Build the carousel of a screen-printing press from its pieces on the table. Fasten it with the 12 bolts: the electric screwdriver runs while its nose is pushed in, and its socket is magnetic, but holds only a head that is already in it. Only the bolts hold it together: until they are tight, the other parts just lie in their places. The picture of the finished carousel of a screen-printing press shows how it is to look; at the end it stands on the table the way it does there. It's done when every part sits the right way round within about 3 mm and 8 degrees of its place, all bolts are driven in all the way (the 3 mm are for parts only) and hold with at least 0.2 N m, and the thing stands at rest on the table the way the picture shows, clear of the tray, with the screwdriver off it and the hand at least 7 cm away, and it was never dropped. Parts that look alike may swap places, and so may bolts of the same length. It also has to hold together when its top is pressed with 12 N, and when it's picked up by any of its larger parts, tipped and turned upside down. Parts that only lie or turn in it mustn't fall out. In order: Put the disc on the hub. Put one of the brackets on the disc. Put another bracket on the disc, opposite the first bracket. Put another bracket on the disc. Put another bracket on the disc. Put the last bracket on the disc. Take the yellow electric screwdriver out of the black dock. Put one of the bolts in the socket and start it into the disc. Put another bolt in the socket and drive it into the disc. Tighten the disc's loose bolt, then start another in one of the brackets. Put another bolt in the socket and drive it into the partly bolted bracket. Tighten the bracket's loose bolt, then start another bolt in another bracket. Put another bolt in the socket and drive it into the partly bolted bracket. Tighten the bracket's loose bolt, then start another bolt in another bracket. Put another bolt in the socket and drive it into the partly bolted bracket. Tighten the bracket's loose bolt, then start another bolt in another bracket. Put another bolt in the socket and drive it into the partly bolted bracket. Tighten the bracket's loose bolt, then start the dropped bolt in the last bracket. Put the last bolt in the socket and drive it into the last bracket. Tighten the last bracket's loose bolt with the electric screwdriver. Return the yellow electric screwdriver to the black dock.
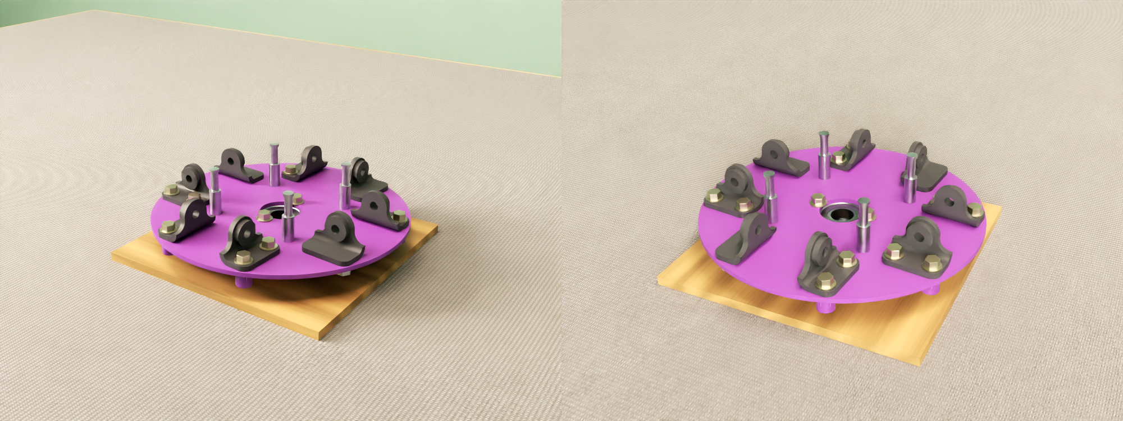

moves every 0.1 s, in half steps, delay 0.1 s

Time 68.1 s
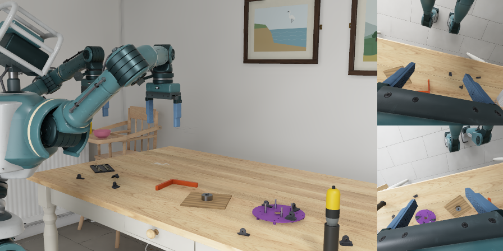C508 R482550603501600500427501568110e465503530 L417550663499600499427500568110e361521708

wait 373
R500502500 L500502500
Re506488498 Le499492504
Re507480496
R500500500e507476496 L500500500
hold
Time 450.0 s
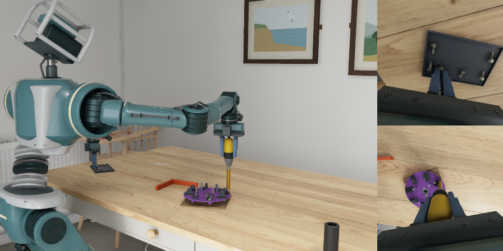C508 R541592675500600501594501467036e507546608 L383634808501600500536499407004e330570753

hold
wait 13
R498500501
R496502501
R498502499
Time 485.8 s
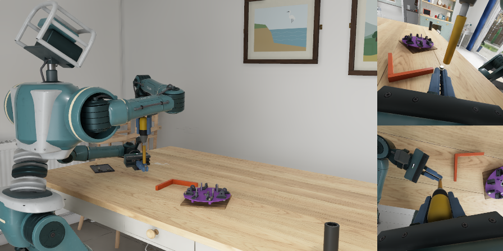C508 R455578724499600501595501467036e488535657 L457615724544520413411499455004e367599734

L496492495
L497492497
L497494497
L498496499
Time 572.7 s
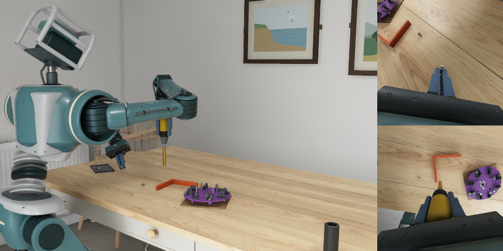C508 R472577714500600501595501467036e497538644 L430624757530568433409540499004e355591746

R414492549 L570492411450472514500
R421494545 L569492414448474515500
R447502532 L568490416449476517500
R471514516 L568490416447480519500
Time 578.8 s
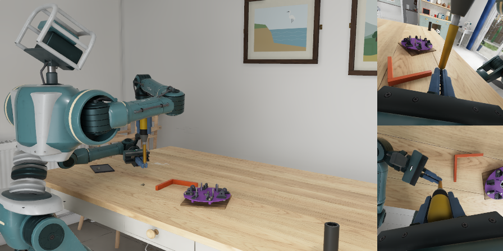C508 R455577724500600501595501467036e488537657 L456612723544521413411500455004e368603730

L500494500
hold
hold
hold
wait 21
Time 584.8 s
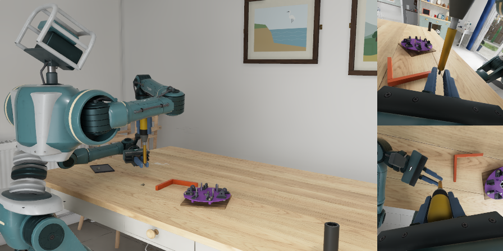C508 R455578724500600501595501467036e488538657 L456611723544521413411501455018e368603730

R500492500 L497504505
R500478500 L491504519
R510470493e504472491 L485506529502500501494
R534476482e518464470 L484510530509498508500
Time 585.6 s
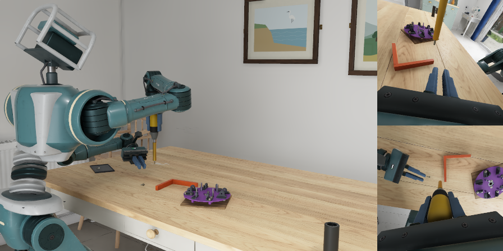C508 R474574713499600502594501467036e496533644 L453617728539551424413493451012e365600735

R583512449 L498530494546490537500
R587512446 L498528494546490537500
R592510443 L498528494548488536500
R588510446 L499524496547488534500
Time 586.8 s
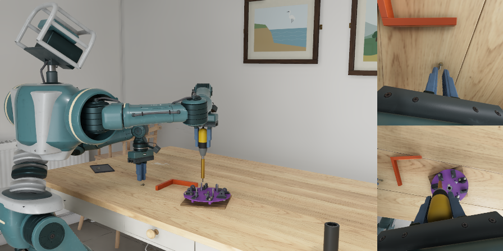C508 R517588688500600501595501467036e507541614 L452629728500600500432500426012e378591737

R500520500
R498508501
R498500501
hold
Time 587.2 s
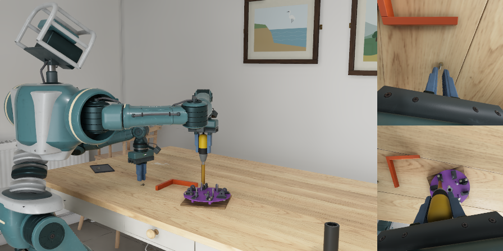C508 R517590689500600501594501467036e507543613 L452629728500600500432500427012e378591737

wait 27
L500508500
R498500501 L501518502
L501522502
R498500499 L501518502
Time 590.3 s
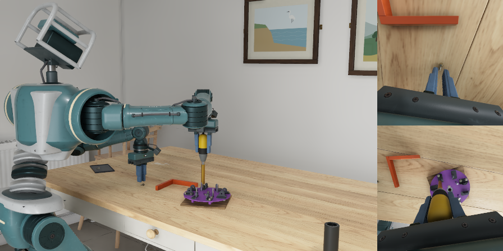C508 R517591689500600501594501467036e507543613 L452632728500600500432500427012e378592737

R498500499 L500512500
R499502498 L500508500
L500506500
L499508498
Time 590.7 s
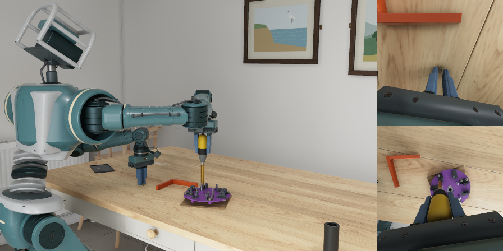C508 R516591688500600501595501467036e507543613 L452634728500600500432500427012e378592736

hold
hold
L500500500500500500488
hold
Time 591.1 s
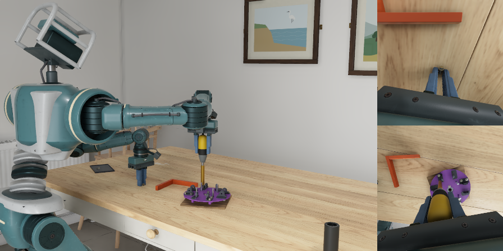C508 R517591688500600501595501467036e507543613 L452635728500600500432500427012e378593736

hold
hold
hold
hold
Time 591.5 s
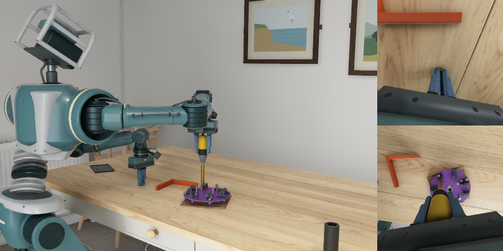C508 R517591688500600501595501467036e507543613 L452635728500600500432500427004e378593736

hold
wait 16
R501496502
hold
hold
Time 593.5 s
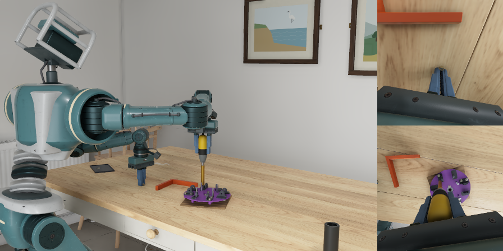C508 R517591689500600501594501467036e507543613 L452635728500600500432500427004e378593736

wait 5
R500500500
R500504500
R500506500
R500506500
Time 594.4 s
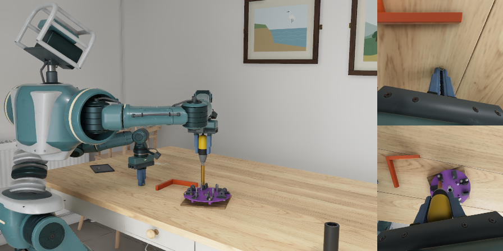C508 R517592689500600501595501467036e507543613 L452635728500600500432500427004e378593736

R500504500
R500506500
hold
hold
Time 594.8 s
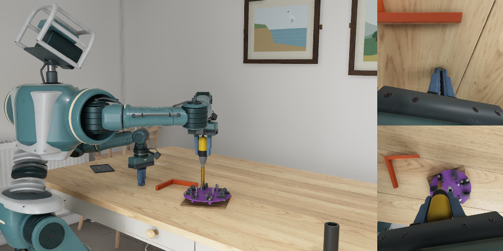C508 R517593689500600501595501467036e507544613 L452635728500600500432500427004e378593736

hold
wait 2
Re500510500
Le500498506
R498504501
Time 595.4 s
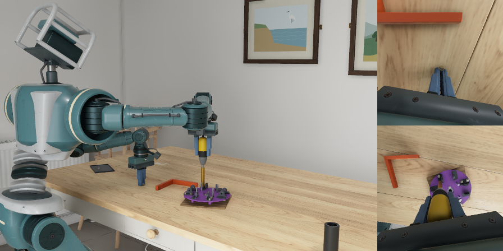C508 R517594689500600501594501467036e507545613 L452635728500600500432500427004e378593737

R500510500
R499514498
R500512500
R500512500
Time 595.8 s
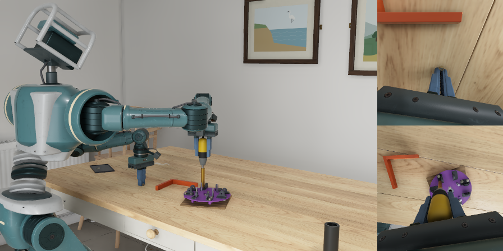C508 R517595689500600501595501467036e507545613 L452635728500600500432500427004e378592737

hold
hold
hold
hold
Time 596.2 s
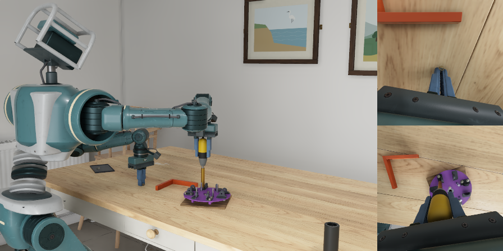C508 R517595689500600501595501467036e507546613 L452635728500600500432500427004e378592737

hold
hold
hold
hold
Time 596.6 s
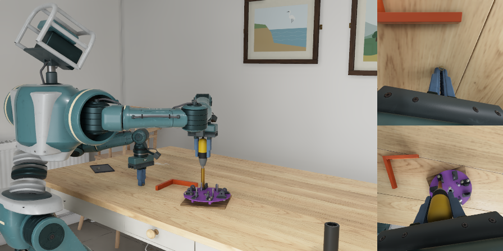C508 R517595689500600501595501467036e507546613 L452635728500600500432500427004e378592737

hold
hold
hold
R500512500
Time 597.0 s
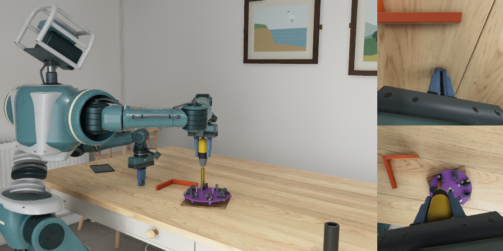C508 R517595689500600501595501467036e507546613 L452635728500600500432500427004e378592737

hold
R500514500
hold
R500514500
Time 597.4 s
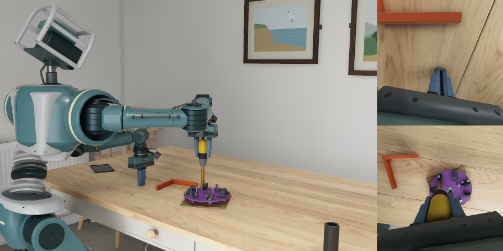C508 R517596689500600501595501467036e507546613 L452635728500600500432500427004e378592737

hold
R500514500
hold
R500514500
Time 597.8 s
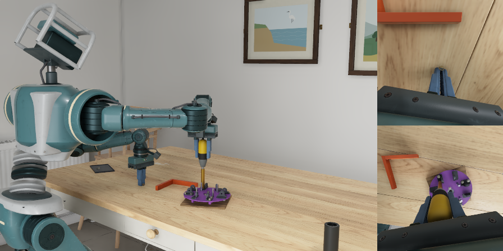C508 R517596689500600501595501467036e507546613 L452635728500600500432500427004e378592737

hold
R500516500
hold
hold
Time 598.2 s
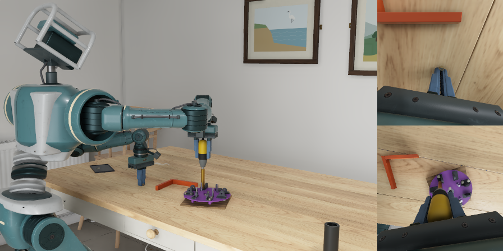C508 R517596689500600501595501467036e507546613 L452635728500600500432500427004e378592737

hold
hold
R500516500
hold
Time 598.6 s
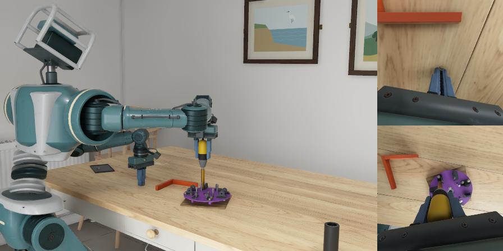C508 R517596689500600501595501467036e507546614 L452635728500600500432500427004e378592737

hold
hold
hold
R500516500
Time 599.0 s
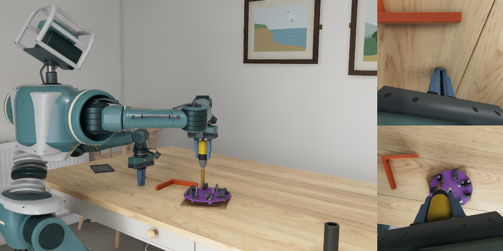C508 R517596689500600501595500468036e507546613 L452635728500600500432500427004e378592737

R500516500500502500500
hold
hold
hold
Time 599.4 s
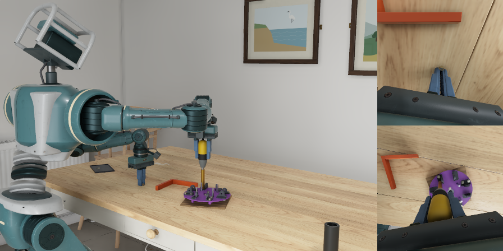C508 R517596689500600501595500468036e507546614 L452635728500600500432500427004e378592737

hold
hold
hold
Re498546501
R500510500
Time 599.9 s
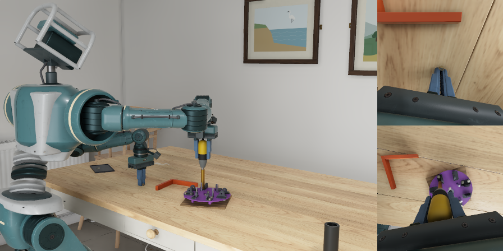C508 R517596689500600501595500468036e507549614 L452635728500600500432500427004e378593737

R501498498
R501486498
R502476499 L500502500
R504470505
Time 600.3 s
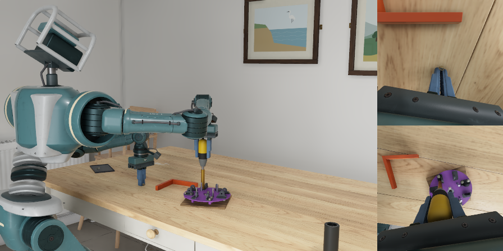C508 R517594689499600502595501468036e507550614 L452635728500600500432500427004e378593737

R506478515
R506496521
R509500523
R505500517
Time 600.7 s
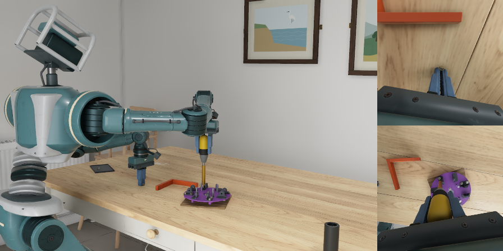C508 R518592692499600501595501468036e507549618 L452635728500600500432500427004e378593737

R503500510501500498500
hold
hold
hold
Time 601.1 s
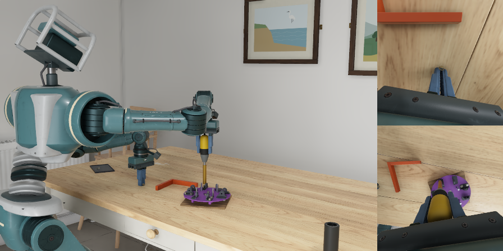C508 R518592694500600502595500468036e506549619 L452635728500600500432500427004e378593737

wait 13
R499500502
R499500504
hold
hold
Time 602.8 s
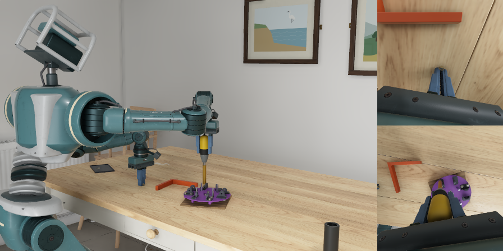C508 R518592694500600502595500468036e506549620 L452635728500600500432500427004e378593737

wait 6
R500504500
R500508500
R500512500
R500512500
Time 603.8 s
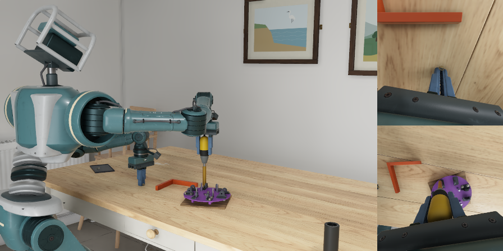C508 R518594694500600502595500468036e506550620 L452635728500600500432500427004e378593737

R500516500
hold
R500512500
R500510500
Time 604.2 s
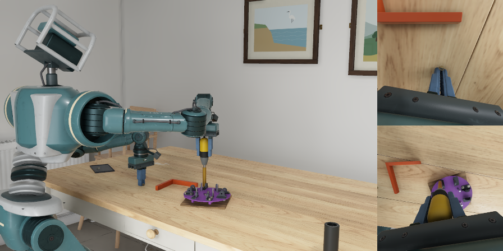C508 R518595694501600502595500468036e506550620 L452635728500600500432500427004e378593737

R500512500
R502512499
R502514499
hold
